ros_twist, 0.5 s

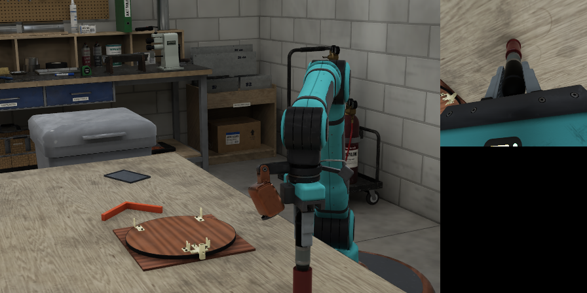R 571 659 163, 0 0 -100, 18 98 0, 31. Camera 1220 1724 644, -39 -89 -23, -91 41 -2

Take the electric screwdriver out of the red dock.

twist: {linear: {x: 0.001, y: 0.001, z: 0.158}, angular: {x: 0.00, y: 0.00, z: 0.00}}
gripper: {position: 0.020}
